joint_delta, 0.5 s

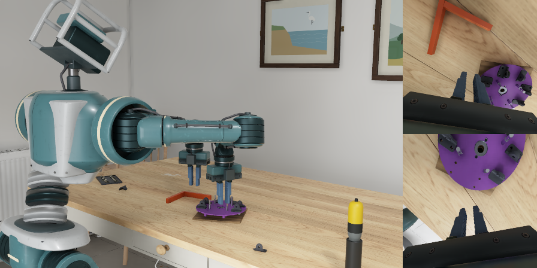R joints 90 45 -102 101 -93 78 -13, 461 -200 91, 0 0 -100, 93 -36 0, 15. L joints 86 8 -96 61 89 -82 -103, 552 24 97, 0 0 -100, 40 -92 0, 15. Torso joints 353. Base. Camera -727 -1207 543, 72 68 -14, 68 -73 0

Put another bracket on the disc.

R497558494535489495432509 B500500500
